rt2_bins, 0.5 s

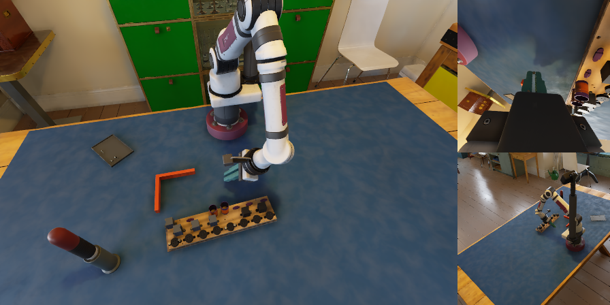R 283 -47 49, -36 -44 -82, 93 -19 -31, 6. Camera 654 -95 614, -63 9 -77, 18 98 -3

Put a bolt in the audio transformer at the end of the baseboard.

0 158 151 135 196 112 124 255
